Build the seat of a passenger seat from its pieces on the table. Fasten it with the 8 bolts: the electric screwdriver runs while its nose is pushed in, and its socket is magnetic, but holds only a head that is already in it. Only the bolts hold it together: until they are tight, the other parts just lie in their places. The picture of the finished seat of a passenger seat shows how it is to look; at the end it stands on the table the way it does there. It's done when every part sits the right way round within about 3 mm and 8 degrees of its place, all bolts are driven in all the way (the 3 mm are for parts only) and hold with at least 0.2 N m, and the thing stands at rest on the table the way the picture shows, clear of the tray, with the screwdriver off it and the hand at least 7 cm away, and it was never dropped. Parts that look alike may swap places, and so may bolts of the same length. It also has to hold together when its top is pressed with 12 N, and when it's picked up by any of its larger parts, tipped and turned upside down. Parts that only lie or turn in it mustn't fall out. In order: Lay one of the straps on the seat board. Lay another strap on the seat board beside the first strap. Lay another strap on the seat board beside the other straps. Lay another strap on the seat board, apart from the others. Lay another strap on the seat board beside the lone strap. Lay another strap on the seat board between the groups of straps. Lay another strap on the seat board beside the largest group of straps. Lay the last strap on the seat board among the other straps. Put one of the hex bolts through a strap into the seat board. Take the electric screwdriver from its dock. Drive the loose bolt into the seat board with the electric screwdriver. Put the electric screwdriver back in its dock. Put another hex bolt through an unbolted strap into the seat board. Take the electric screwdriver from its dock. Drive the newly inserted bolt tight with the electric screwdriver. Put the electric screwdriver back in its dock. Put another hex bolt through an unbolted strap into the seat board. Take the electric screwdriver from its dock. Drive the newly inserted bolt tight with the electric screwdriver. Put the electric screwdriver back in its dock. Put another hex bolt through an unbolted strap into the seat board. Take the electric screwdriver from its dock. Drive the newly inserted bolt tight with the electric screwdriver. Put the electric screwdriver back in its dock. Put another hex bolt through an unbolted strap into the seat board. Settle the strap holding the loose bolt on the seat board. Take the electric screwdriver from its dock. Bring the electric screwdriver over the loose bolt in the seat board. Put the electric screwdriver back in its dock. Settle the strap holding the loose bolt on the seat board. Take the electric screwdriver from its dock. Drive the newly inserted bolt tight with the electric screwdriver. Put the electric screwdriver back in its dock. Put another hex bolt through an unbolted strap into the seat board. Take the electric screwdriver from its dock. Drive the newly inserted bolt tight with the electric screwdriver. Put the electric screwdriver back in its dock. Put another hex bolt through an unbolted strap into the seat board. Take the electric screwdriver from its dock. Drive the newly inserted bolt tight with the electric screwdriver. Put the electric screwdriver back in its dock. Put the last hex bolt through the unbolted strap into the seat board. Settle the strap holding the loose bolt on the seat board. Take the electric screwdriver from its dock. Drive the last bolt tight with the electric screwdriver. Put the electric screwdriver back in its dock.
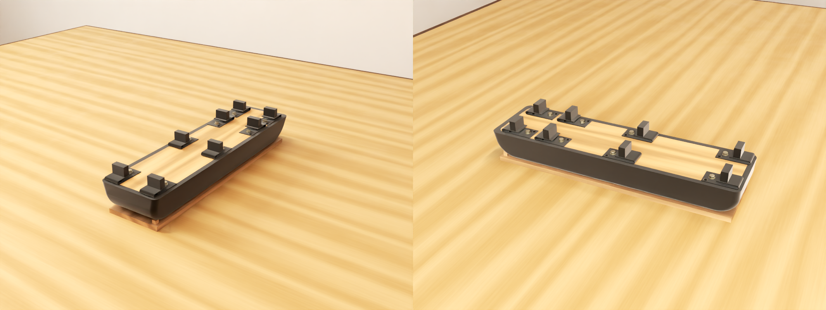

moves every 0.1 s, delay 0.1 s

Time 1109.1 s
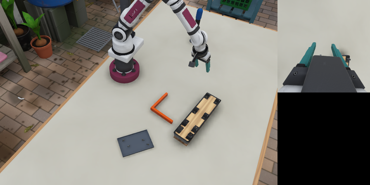C551 R582720475532592522573491432055

R498493551504500495500
R497492551505500495500
R496492551506500496500
R497493552507499496500
R499492554507499496500
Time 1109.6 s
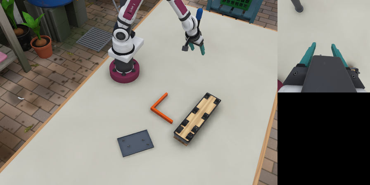C551 R580717500539587529572490431055

R499492554507499497500
R500494553508499497500
R501496553509499497500
R503497553509499497500
R505498554508498498500
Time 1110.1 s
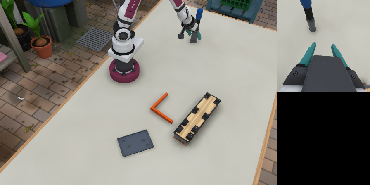C551 R581715532544580540572495431055

R507499554508498499500
R511502552507499499500
R517506548504499499500
R519509540
R518508528
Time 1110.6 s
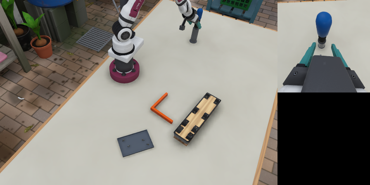C551 R588718555544577546573499432055

R515506518
R510503511
R506501506
R503500502501500500500
hold
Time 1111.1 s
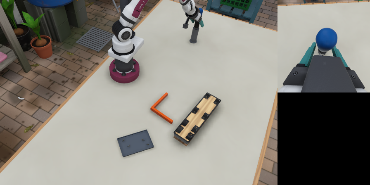C551 R593720560544577547573500432055

hold
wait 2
R500500500500500500460
R500500500500500500460
R500500500500500500460
R500500500500500500460
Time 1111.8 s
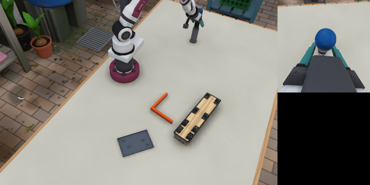C551 R593720560544576547573500432036

R500500500500500500464
hold
hold
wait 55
R501500499
R501494499
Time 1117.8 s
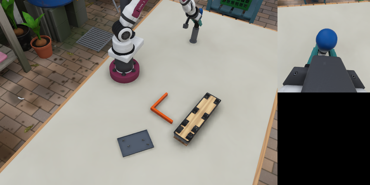C551 R592720560544576548573501432029

R501485499
R500475500500500499500
R500470500
R499466500
R499461500
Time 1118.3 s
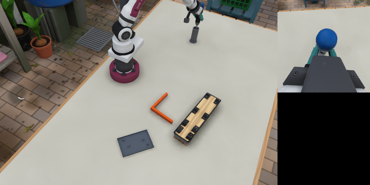C551 R592707560544576547573500432029

R498461494
R498466483
R499475469500501500500
R499487455498502501500
R499494449498502501500
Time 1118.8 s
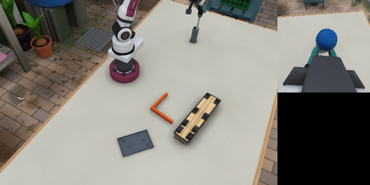C551 R591691547545576547572500431029

R499496449498503501500
R499498449498504501500
R499500447498504501500
R500501447498504502500
R502502448498504502500
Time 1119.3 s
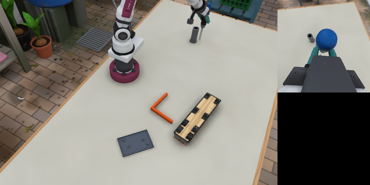C551 R590690519546578542568500427029

R502501447498504501500
R501500447499504500500
R500500447499504500500
R500501445499504500500
R500502445500503500500
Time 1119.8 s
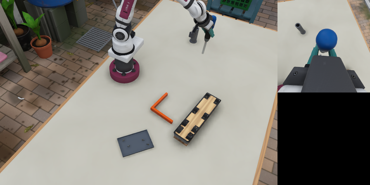C551 R590690490548579538563499422029

R499503447500504500500
R499504446500504499500
R498505445500504499500
R498506446500504499500
R499507448500504499500
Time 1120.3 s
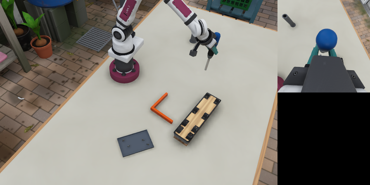C551 R588693458551578536557500418029

R498508450500504498500
R498509454500503498500
R498511462499503498500
R499513471499503498500
R499511482
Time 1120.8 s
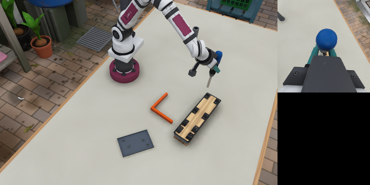C551 R587700437555576534553499415029

R500508492
R500504497
R500501499
hold
hold
hold
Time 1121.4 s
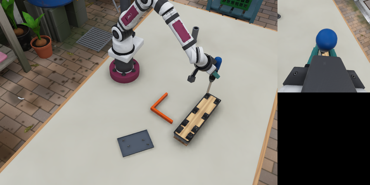C551 R587701436556576533553498415029

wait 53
R500501499
R500504499
R500505498
R500505498
R500505499
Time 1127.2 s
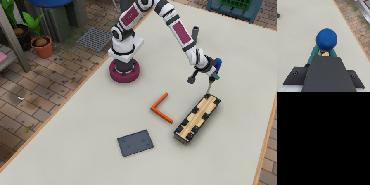C551 R587704435556576533553498415029

R500505499
R500505499
R500504498
R500504499
R500504499
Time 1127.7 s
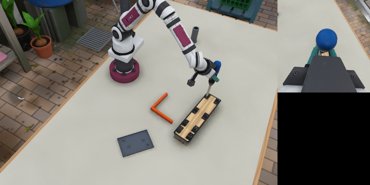C551 R587707435556576533553498415029

R500503499
R500502499
R499501500
hold
R500500500
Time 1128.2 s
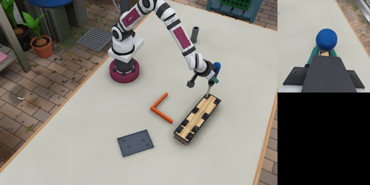C551 R587708435556576533553498415029

R500501500
R500501500
hold
R500500500
R500501500
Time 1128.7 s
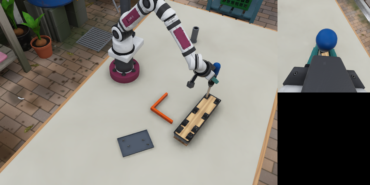C551 R587709435556576533553498415029

R501501500
R501502500
R500501500
R500501500
hold
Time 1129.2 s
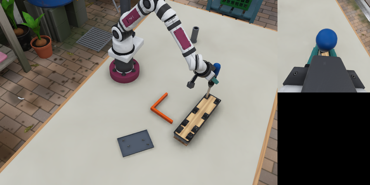C551 R587709435555576533553499415029

R500502500
R500503500
hold
hold
R500503500
hold
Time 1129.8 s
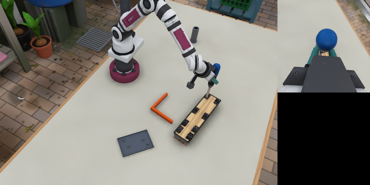C551 R587710435556576533553498415029

R500503500
R500503500500500500500
hold
R501503500
R501504500
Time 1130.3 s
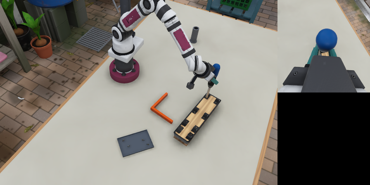C551 R587710434555576534553499415029

hold
hold
hold
hold
hold
